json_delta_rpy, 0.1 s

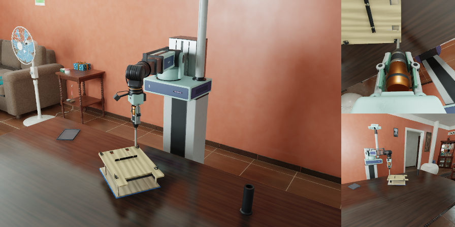R 622 200 230, 1 0 -100, -48 -87 0, 34. Base. Camera 1729 1131 792, -78 -52 -35, -56 83 3

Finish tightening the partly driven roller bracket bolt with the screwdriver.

{"arm": {"position": {"x": 0.7, "y": 0.7, "z": 0.0}, "grip": 0.00}}
